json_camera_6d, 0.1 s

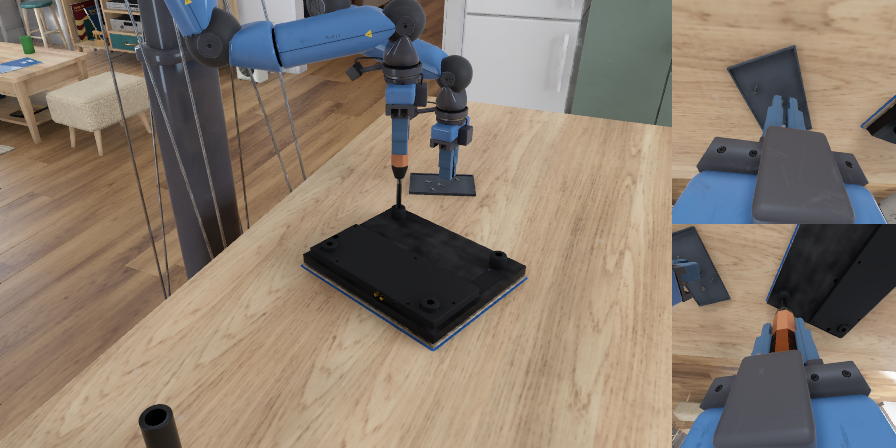R 121 -152 1096, 4 85 53, -17 53 -83, 31. L 251 -117 1312, 4 86 52, -57 44 -69, 9. Base. Camera 638, -4 -85 -52
{"right": {"position": [0.121, -0.152, 1.096], "rotation": [0.985, 0.056, -0.165, -0.169, 0.531, -0.830], "gripper": 0.031}, "left": {"position": [0.251, -0.117, 1.312], "rotation": [0.819, 0.269, -0.507, -0.573, 0.442, -0.690], "gripper": 0.009}, "base": [0.000, 0.000, 0.000]}

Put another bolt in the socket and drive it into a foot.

{"right": {"position": [0.122, -0.153, 1.094], "rotation": [0.985, 0.059, -0.163, -0.170, 0.526, -0.833], "gripper": 0.000}, "left": {"position": [0.251, -0.117, 1.311], "rotation": [0.819, 0.269, -0.507, -0.573, 0.442, -0.690], "gripper": 0.010}, "base": [0.000, 0.000, 0.000]}
